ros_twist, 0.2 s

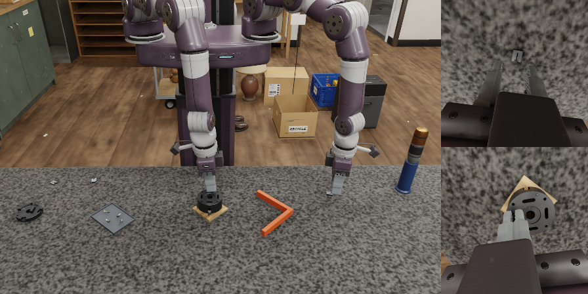R 405 20 71, -1 10 -99, 100 -3 -1, 4. L 370 411 37, 0 0 -100, -96 28 0, 36. Base. Camera 1277 28 748, -85 2 -53, 2 100 0

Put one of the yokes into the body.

right_twist: {linear: {x: -0.004, y: -0.005, z: -0.009}, angular: {x: 0.00, y: -0.03, z: 0.01}}
right_gripper: {position: 0.000}
left_twist: {linear: {x: -0.002, y: 0.000, z: 0.001}, angular: {x: 0.00, y: 0.00, z: 0.00}}
left_gripper: {position: 0.036}
cmd_vel: {linear: {x: 0.000, y: 0.000}, angular: {z: 0.00}}
